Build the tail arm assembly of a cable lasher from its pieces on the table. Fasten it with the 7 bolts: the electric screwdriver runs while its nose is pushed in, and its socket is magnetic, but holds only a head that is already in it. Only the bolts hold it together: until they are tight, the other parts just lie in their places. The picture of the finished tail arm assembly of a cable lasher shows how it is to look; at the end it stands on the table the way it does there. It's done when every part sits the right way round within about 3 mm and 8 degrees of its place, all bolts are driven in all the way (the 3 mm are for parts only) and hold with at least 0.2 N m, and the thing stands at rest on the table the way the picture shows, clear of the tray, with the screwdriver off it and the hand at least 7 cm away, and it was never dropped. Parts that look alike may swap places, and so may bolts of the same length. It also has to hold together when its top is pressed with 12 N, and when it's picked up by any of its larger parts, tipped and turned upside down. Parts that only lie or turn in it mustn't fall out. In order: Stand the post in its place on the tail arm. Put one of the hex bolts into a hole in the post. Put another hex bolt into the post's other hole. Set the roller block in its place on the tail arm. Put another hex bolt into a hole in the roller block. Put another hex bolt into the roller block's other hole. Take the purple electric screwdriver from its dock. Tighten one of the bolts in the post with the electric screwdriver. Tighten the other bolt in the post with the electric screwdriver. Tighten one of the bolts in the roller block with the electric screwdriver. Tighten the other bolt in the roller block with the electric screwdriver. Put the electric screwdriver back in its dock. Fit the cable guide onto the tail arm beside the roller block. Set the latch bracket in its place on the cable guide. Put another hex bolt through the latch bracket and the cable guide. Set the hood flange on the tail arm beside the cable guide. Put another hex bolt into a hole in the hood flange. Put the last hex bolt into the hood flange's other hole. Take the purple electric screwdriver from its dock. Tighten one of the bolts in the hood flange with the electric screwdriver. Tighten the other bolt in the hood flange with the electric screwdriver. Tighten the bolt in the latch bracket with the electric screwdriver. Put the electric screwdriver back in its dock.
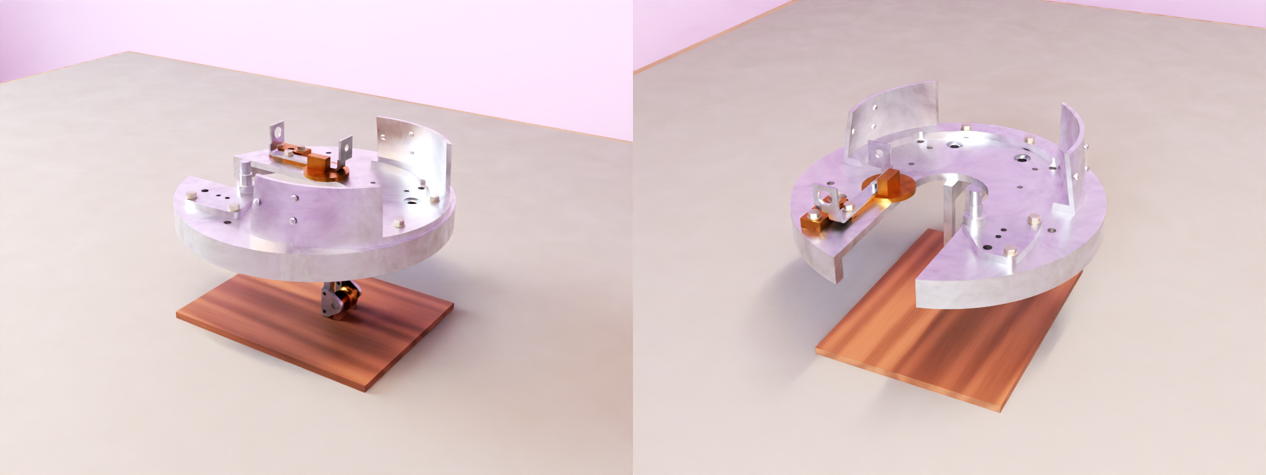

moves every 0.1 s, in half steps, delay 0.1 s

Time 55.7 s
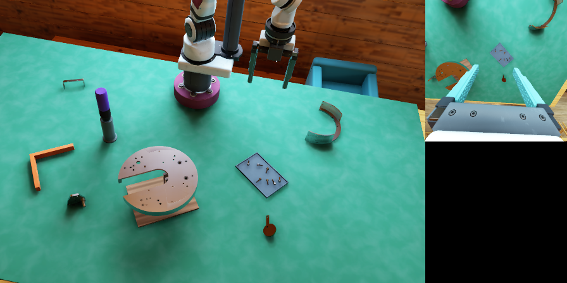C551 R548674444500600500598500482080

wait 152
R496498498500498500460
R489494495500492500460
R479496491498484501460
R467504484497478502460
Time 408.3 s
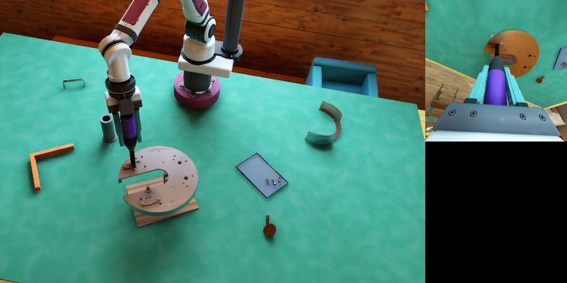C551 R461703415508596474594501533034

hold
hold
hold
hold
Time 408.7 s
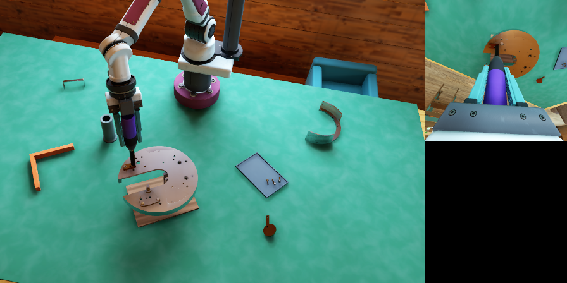C551 R461703415507596474594502533034

hold
R499508498
hold
hold
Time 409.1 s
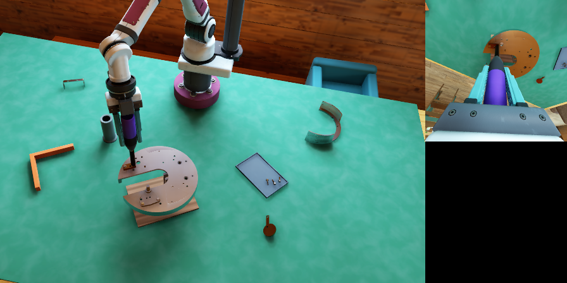C551 R461703415508596474594501533034

R502506499
hold
hold
hold
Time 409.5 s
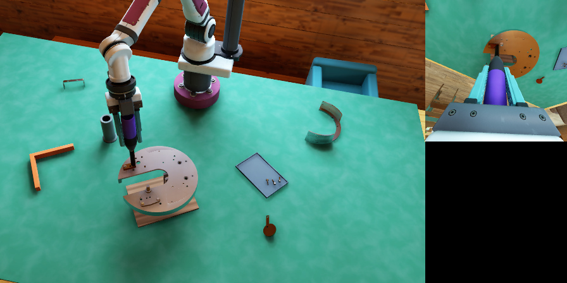C551 R461703415507596474594502533034

hold
hold
hold
hold
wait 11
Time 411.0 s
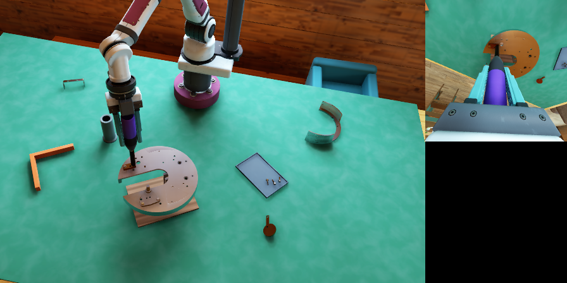C551 R461703415507596474594502533034

hold
hold
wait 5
R500496500
R500478500
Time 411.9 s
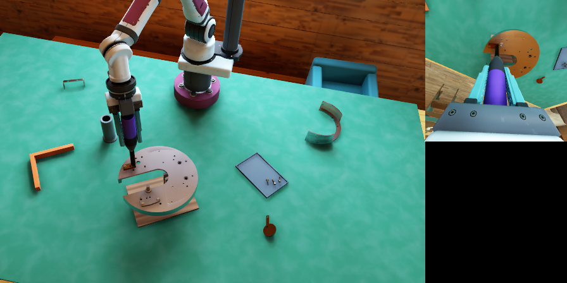C551 R461703415507596474594502533034

R494462512500496500500
R481446528500488500500
R464454553500480500500
R453472575502472499500
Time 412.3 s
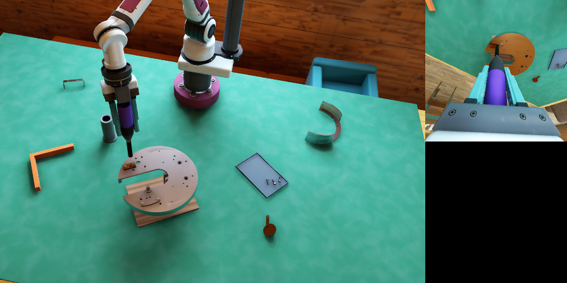C551 R459695419509596474592502539033

R448486589502466499500
R446494593501462502500
R451500594503462500500
R455504591503462500500
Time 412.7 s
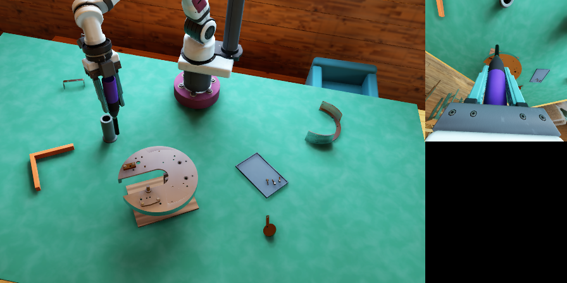C551 R447693440517596477577502563034

R455508589502462499500
R457510587502462499500
R464528577500466500500
R473554561501472502500
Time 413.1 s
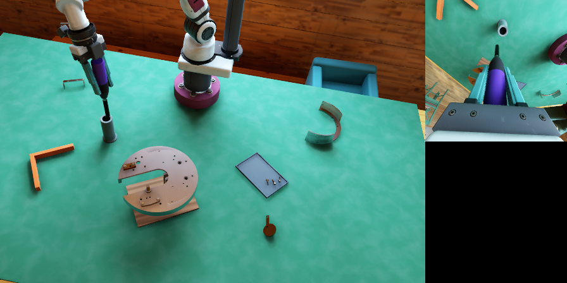C551 R439695456522596482560502580034

R483580539503480500500
R493594517
R496594505
R498582501
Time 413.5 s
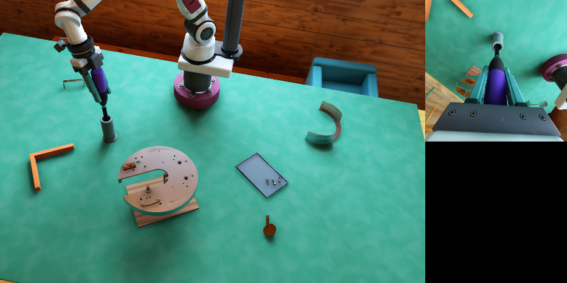C551 R435715463524596485551501586033

R500562500
R500542500
R498522501
R498506501
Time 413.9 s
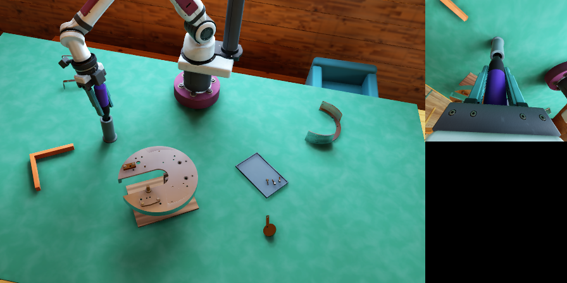C551 R435725463524596485551501586034

hold
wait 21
R500500500
R500504500
R500508500
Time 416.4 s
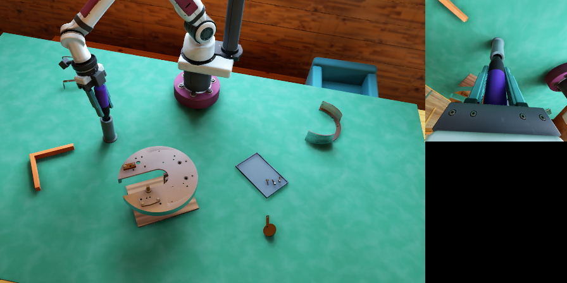C551 R435726463523596485551501586034

R500510500
R500510500
R498508501
R498506501
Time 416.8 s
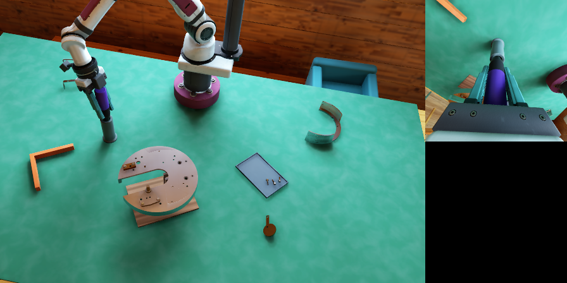C551 R435728463524596486551500586034

R497506500
hold
R497502500498500501526
hold
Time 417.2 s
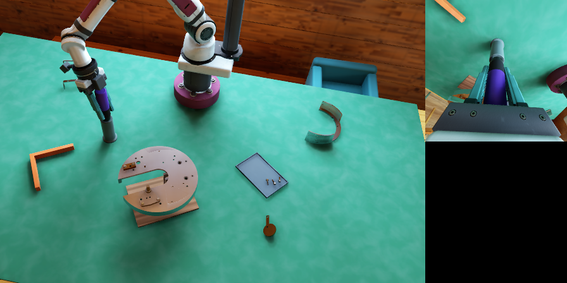C551 R435729463524596485551501586034

R497502500
hold
hold
hold
R500496500
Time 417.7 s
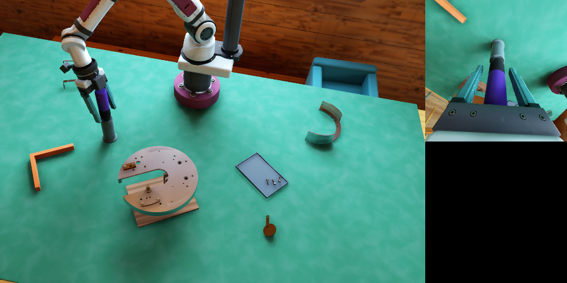C551 R435729463524596484551501586060

R497484502
R492468506
R487448509
R483434510
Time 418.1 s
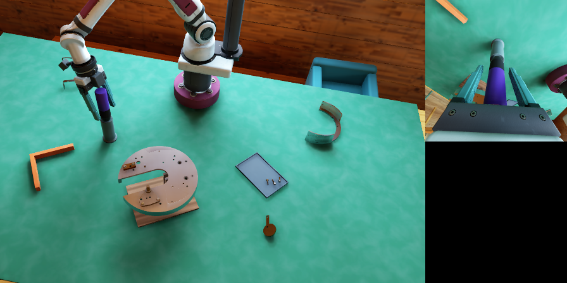C551 R434725464523596484551502586060

R481426511
R481426511502500499500
R484438509
R490456507
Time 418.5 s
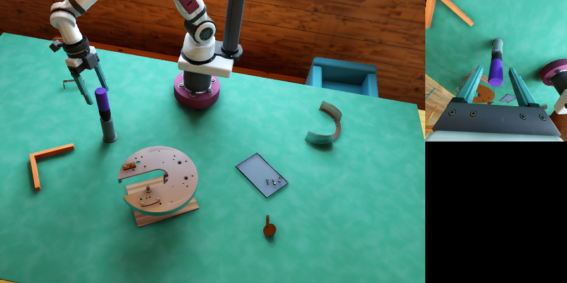C551 R430711466523596484551502586060

R495478503
R498494501
hold
hold
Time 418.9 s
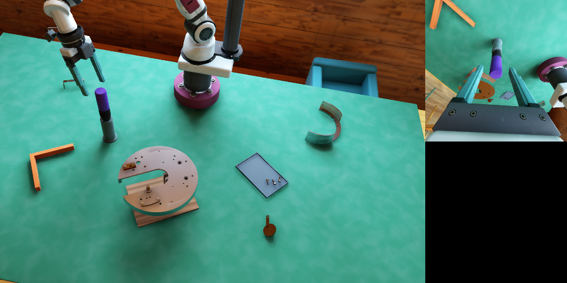C551 R429705467524596485551501586060

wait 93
R508494497500496500500
R519482492501492502500
R536480482502484503500
R553488472503476505500
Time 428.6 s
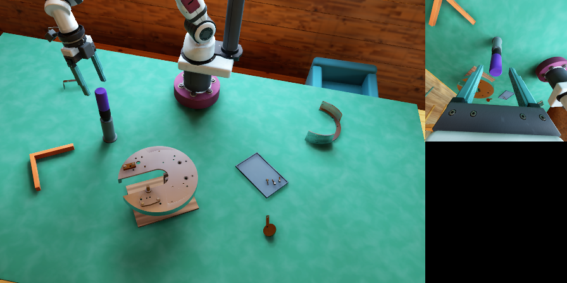C551 R432703466523596486547501588060

R567500467503470505500
R575508464505466507500
R575514464505462507500
R575516464503462505500
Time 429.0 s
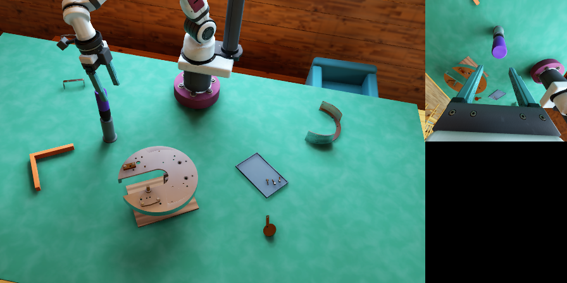C551 R444703460521598494529500596060

R570518464503462505500
R568520464503462505500
R568522464502462506500
R568524461502462506500
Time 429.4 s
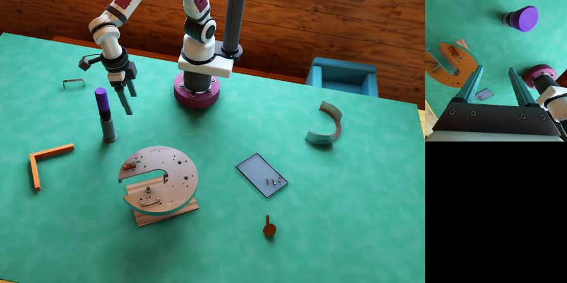C551 R459707452516599503501497600060

R567528460502462506500
R567530460500462507500
R567530460499464506500
R569530456499464506500
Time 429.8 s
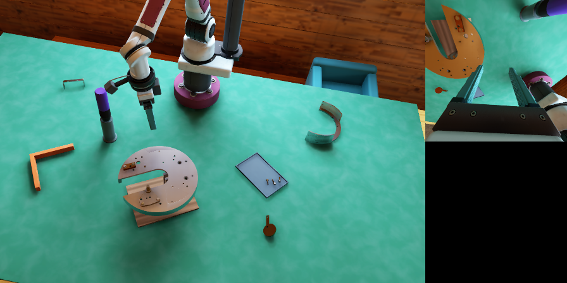C551 R475713443508599509470494595060

R570530453497462507500
R572532453497462507500
R577534453499462506500
R579534449496462505500
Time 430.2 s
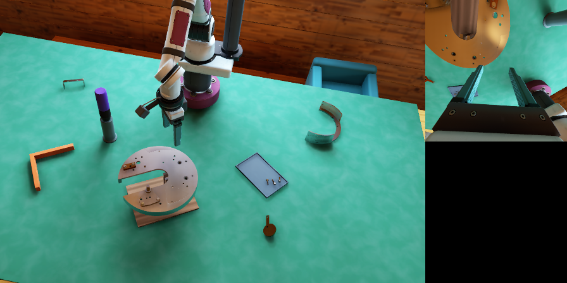C551 R490720434499599510446491584060

R584534445496462505500
R588536444496464505500
R591538445496464505500
R592538447496464505500
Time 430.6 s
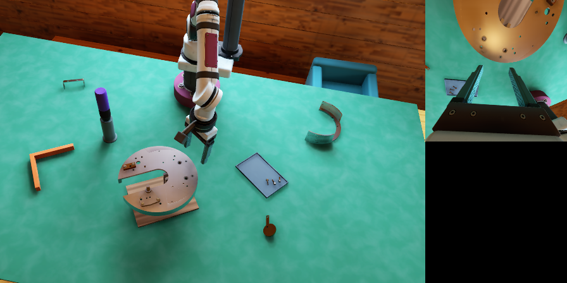C551 R508727423491599508426488566060

R594538450495466503500
R595538454495466503500
R596538456495468503500
R597538457494470502500
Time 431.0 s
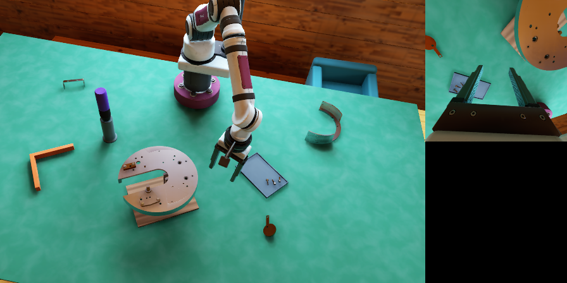C551 R527735413485599503412485545060

R598540462494470502500
R599542466494470502500
R594544470494474502500
R586542473496478501500
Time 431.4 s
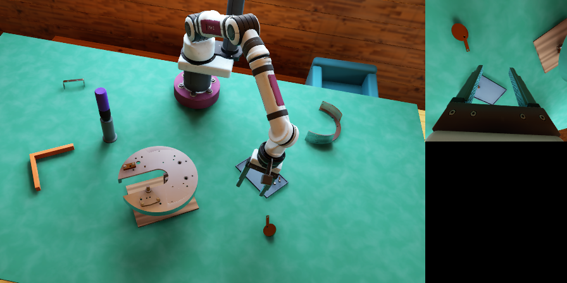C551 R548743405482598497405483526060

R569540480497482500500
R547536486497488500500
R526526491496494498500
R512514496
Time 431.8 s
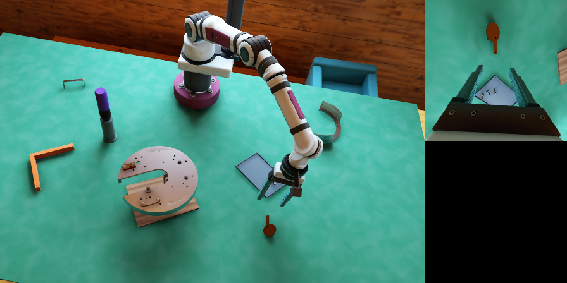C551 R560751402481598494403482515060

hold
hold
R499500498500500500500
hold
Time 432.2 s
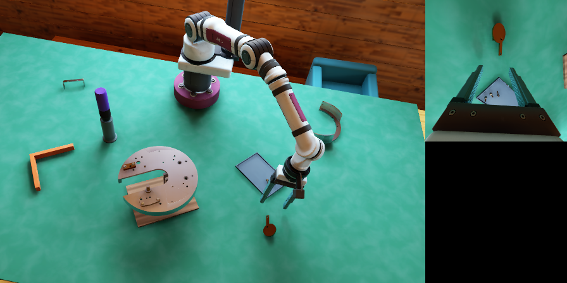C551 R561752402482598492403483515060

R500500500
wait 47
R500498500498498501460
R499496496496496505460
R501496492494494512460
